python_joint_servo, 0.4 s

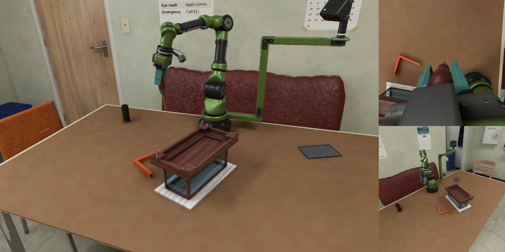R joints 10 -25 -24 119 -50 90 31, 162 -212 294, 1 -26 -97, -100 -7 0, 39. Camera 1206 332 625, -84 -33 -43, -35 94 -3
arm.servo_j([0.172, -0.435, -0.414, 2.074, -0.866, 1.578, 0.542])
arm.gripper.move(0.039)

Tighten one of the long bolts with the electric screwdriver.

arm.servo_j([0.087, -0.440, -0.146, 2.060, -0.863, 1.742, 0.750])
arm.gripper.move(0.029)
